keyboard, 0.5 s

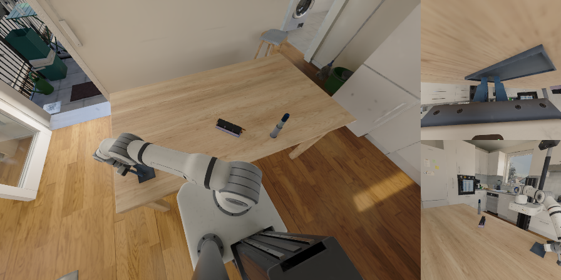R -401 832 268, 74 62 -26, 32 1 95, 14. Base. Camera 1612, 0 86 51, 100 0 0

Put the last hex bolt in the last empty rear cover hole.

> s1 x8
